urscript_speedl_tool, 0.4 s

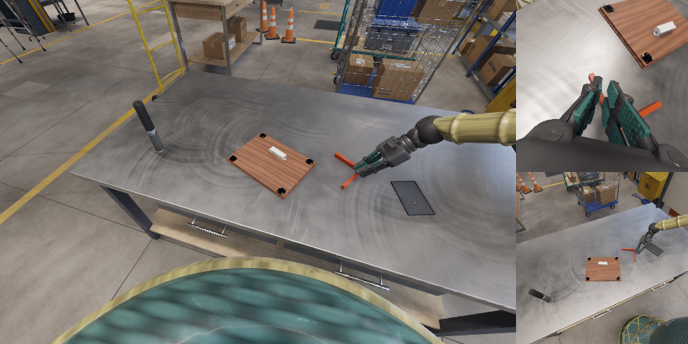R 380 587 500, -64 77 -3, -6 0 100, 12. Camera 663, 0 77 64, 100 0 0

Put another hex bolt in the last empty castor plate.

speedl(in_tool([-0.158, -0.121, -0.131, 0.34, 0.46, -0.33]), a=5)
rq_move(228)
